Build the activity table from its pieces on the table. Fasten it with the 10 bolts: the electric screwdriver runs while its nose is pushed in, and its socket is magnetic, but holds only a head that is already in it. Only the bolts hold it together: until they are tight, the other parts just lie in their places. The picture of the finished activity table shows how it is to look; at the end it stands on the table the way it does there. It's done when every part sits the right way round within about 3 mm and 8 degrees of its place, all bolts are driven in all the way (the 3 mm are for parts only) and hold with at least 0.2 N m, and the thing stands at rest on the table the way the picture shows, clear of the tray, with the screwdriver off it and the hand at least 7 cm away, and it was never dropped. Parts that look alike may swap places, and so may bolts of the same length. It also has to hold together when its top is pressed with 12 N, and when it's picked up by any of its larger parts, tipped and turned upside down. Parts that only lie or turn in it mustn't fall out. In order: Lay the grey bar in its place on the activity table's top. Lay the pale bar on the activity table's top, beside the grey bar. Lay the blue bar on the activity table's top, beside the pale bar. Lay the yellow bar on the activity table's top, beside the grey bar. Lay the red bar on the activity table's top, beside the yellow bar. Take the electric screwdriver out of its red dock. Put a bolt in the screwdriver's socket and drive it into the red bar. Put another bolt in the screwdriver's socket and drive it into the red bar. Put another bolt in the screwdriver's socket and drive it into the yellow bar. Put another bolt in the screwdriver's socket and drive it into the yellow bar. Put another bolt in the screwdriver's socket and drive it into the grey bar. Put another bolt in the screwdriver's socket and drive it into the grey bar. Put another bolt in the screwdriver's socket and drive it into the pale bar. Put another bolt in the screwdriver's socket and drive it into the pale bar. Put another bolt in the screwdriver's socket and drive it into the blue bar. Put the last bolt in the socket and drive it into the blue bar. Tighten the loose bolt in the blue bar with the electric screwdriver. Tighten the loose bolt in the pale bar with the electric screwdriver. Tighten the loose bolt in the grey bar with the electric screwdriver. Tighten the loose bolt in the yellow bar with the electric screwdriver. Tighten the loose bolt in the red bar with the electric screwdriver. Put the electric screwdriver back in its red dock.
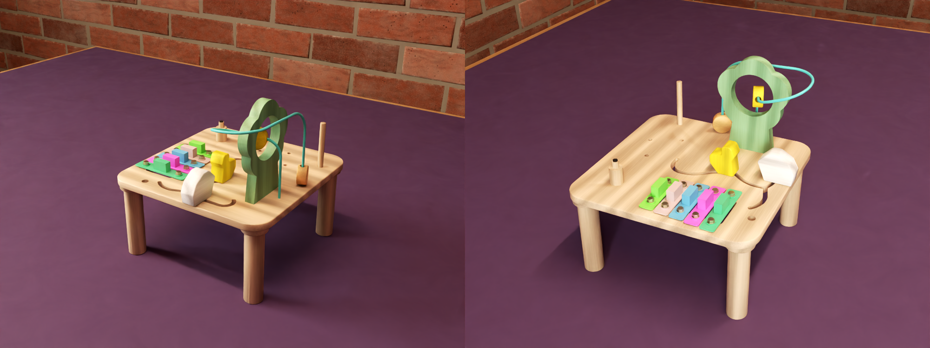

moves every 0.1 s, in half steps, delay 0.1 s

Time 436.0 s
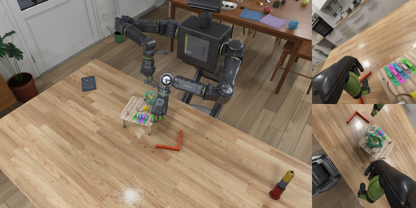C545 R491737546515587548475550417014t517527607i517567608m506543574r490540566l479539559e446681605 L497745463497600500534501594013t517473606i517433608m506456574r490460566l479461559e583711475

B500564500
B500567500
B500568500
B500568501
B500568501
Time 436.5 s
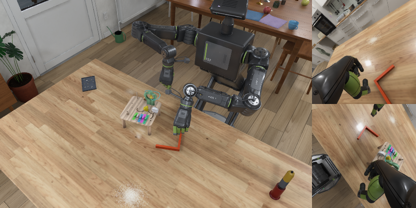C545 R519737525515587548475550417014t517527607i517567608m506543574r490540566l479539559e474682585 L525745442497600500534501594013t517473606i517433608m506456574r490460566l479461559e610711455

B500565500
B500562500
B500556500
B500550501
B500543501
